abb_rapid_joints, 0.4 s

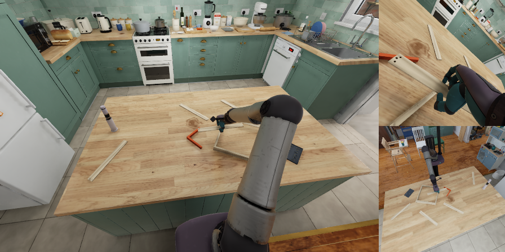R joints 32 52 21 84 -9 12 -17, 670 -142 86, -1 0 -100, 100 2 -1, 16, tips 17 24 107, 17 67 108, 6 45 63, -10 43 56, -22 42 51. Torso joints 661. Base. Camera 23 142 789, 70 -9 -71, -13 -99 0
MoveAbsJ [31.6,52.5,20.9,83.6,-8.7,11.7,-16.8], vmax, fine, tool0;
g_MoveTo 16.3;
Set_thumb [16.9,24.4,107.3];
Set_index [17.2,66.9,107.9];
Set_middle [6.0,44.5,62.8];
Set_ring [-10.4,43.4,55.6];
Set_little [-21.9,41.8,51.0];
Set_torso [660.8];
Set_base [0.0,0.0,0.0];

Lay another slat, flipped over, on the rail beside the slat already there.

MoveAbsJ [30.0,54.2,9.2,75.5,-4.5,14.0,-6.8], vmax, fine, tool0;
g_MoveTo 1.6;
Set_thumb [17.0,34.8,103.3];
Set_index [18.9,55.9,103.2];
Set_middle [6.0,44.5,62.7];
Set_ring [-10.7,43.7,55.3];
Set_little [-21.3,41.5,51.5];
Set_base [0.0,-0.1,0.0];
